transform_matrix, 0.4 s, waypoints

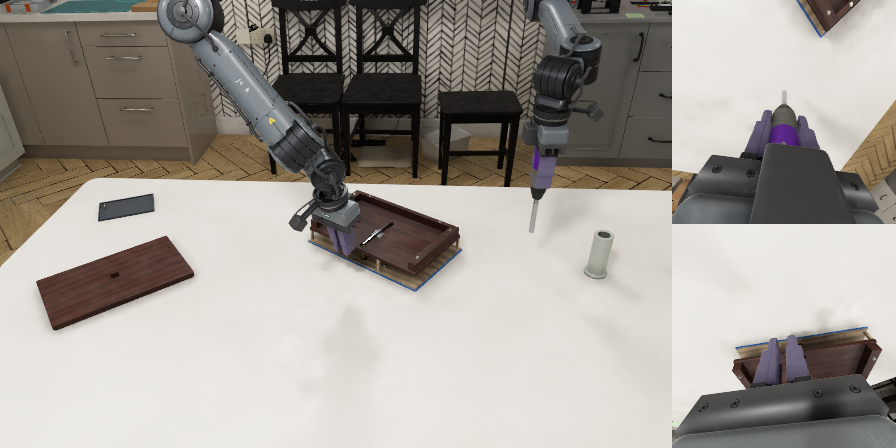R 160 -253 108, -12 19 -97, -84 -55 0, 13. L 240 146 231, 0 0 -100, -94 35 0, 35. Base. Camera 1132 -527 812, -81 22 -54, 29 96 -5
right matrix: 0.533 -0.838 -0.120 0.160 -0.816 -0.546 0.191 -0.253 -0.225 -0.004 -0.974 0.108; gripper: 0.013
left matrix: -0.347 -0.938 -0.003 0.240 -0.938 0.347 -0.003 0.146 0.004 0.002 -1.000 0.231; gripper: 0.035
base: 0.000 0.000 0.000

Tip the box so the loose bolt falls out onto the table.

right matrix: 0.523 -0.845 -0.114 0.162 -0.822 -0.536 0.192 -0.252 -0.223 -0.007 -0.975 0.108
left matrix: -0.347 -0.938 0.002 0.241 -0.938 0.346 -0.006 0.147 0.005 -0.003 -1.000 0.233; gripper: 0.025
